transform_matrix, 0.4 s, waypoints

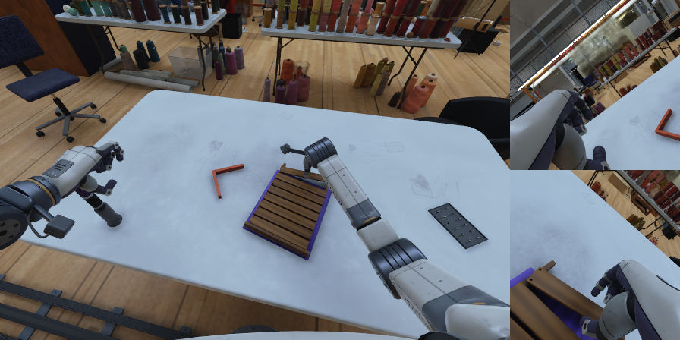R 652 -227 62, 0 0 -100, 95 -31 0, 21, tips 15 20 124, 16 68 124, 6 44 72, -10 40 65, -21 40 58. L 469 300 301, 54 -20 -82, -77 28 -57, 27, tips 16 -18 106, 16 -76 107, 6 -43 75, -10 -40 66, -21 -39 59. Base. Head -3 49. Camera 128 -3 685, 65 -3 -76, -5 -100 0
right matrix: 0.311 0.950 -0.003 0.652 0.950 -0.311 -0.002 -0.227 -0.003 -0.003 -1.000 0.062; gripper: 0.021; thumb: 0.015 0.020 0.124; index: 0.016 0.068 0.124; middle: 0.006 0.044 0.072; ring: -0.010 0.040 0.065; little: -0.021 0.040 0.058
left matrix: -0.347 -0.769 0.537 0.469 -0.938 0.282 -0.202 0.300 0.004 -0.574 -0.819 0.301; gripper: 0.027; thumb: 0.016 -0.018 0.106; index: 0.016 -0.076 0.107; middle: 0.006 -0.043 0.075; ring: -0.010 -0.040 0.066; little: -0.021 -0.039 0.059
base: 0.000 0.000 0.000
head: -0.047 0.862

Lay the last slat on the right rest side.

right matrix: 0.312 0.950 -0.002 0.652 0.950 -0.312 0.000 -0.227 0.000 -0.002 -1.000 0.039; gripper: 0.025; thumb: 0.015 0.019 0.124; index: 0.015 0.074 0.125; middle: 0.006 0.044 0.074; ring: -0.010 0.040 0.066; little: -0.022 0.040 0.059
left middle: 0.006 -0.043 0.074
